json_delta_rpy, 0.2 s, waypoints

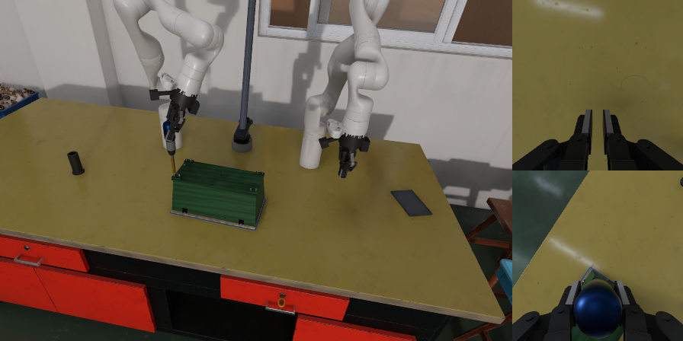R 475 -139 320, 22 -37 -90, -86 -51 0, 35. L 432 422 232, 0 0 -100, -99 -17 0, 11. Camera 1310 262 809, -81 -11 -58, -17 98 5

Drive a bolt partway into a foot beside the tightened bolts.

{"right": {"position": {"x": 0.5, "y": 14.5, "z": 15.3}, "rotation": {"roll": 0.0, "pitch": -0.1, "yaw": 0.0}, "grip": 0.30}, "left": {"position": {"x": 0.5, "y": -0.6, "z": -0.4}}}
